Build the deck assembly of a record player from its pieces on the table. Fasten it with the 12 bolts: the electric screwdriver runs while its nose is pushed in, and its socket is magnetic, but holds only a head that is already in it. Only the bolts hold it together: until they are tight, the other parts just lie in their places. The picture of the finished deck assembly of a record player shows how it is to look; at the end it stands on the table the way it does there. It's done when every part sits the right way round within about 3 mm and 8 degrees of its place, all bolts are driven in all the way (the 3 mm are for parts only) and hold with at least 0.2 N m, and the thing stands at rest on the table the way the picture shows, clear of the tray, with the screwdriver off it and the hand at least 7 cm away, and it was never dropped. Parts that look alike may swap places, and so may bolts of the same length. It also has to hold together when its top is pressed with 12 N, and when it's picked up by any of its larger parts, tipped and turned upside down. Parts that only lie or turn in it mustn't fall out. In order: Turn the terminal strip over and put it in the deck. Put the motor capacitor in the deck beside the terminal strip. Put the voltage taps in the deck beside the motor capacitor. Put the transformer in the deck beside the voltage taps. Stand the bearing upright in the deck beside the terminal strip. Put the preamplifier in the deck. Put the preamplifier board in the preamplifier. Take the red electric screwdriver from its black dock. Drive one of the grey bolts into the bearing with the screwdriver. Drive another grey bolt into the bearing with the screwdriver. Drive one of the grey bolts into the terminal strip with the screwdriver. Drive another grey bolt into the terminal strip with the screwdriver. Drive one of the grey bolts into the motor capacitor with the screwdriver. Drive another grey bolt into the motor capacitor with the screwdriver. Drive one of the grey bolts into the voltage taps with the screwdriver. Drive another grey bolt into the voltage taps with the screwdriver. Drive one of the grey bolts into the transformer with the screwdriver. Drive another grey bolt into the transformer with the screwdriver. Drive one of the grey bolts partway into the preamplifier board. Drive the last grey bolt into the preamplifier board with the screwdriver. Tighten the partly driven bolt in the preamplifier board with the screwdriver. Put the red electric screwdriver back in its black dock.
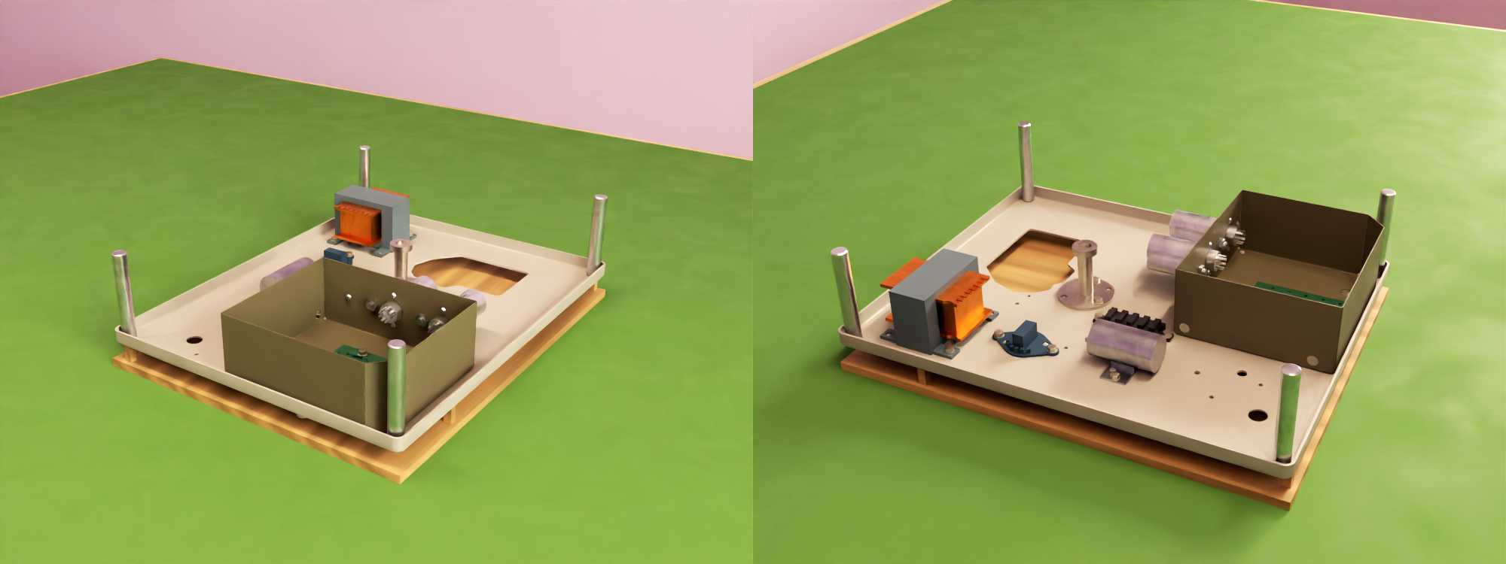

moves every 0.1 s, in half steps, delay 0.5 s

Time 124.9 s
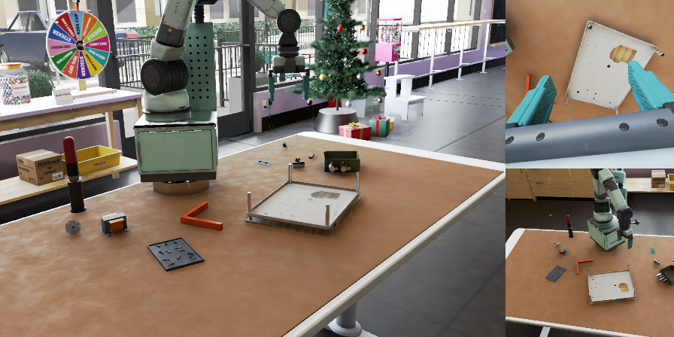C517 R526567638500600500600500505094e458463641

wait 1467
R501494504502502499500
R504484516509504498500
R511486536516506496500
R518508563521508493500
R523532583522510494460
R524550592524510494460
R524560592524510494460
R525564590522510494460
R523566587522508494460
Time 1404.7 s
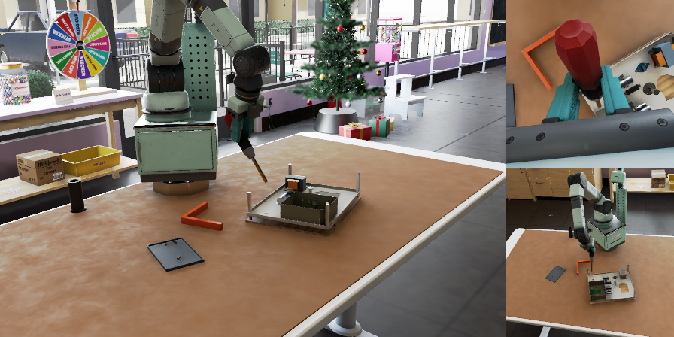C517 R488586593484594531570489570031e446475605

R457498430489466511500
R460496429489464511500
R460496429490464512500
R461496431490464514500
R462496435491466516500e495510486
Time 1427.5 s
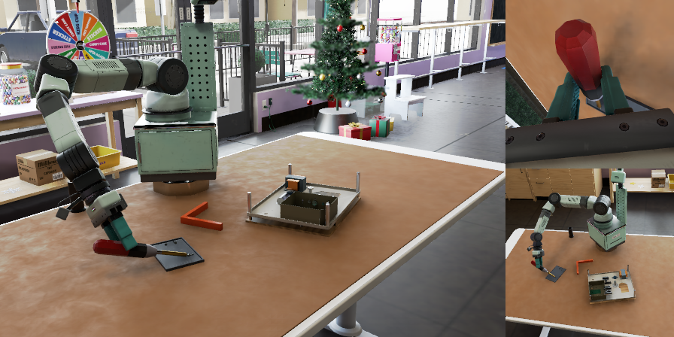C517 R426629509549582470443556561031e366540589

R507494504
R505494504
R504498501
R502500501
R504502501
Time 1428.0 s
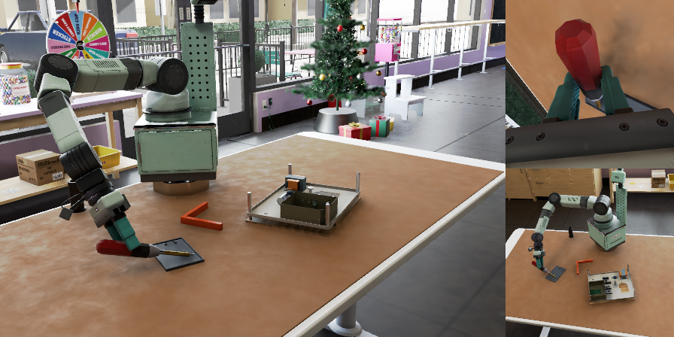C517 R427629510549582470443556561031e367539589

hold
R503502503
hold
hold
hold
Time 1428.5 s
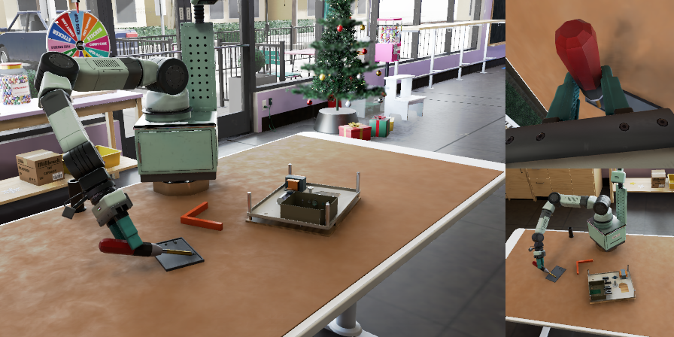C517 R428629510549582470443556561031e367538589

R504498501
R504496501
hold
hold
R500498500
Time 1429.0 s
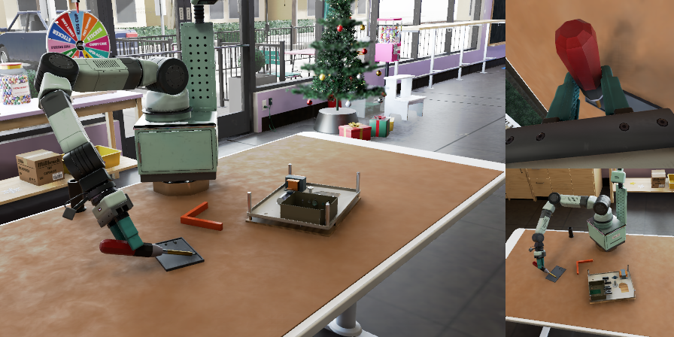C517 R429629510549582470444556561031e367539589

R496496499
R493494496
R486492492
R482490491
R477488487
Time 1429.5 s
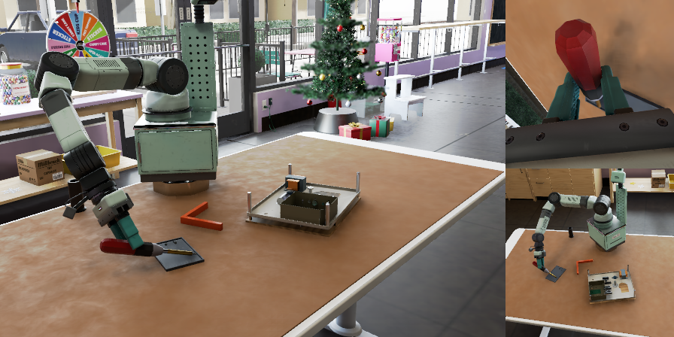C517 R429629511549582470443556561031e367538589

R477488487
R480490488
R486492492
hold
hold
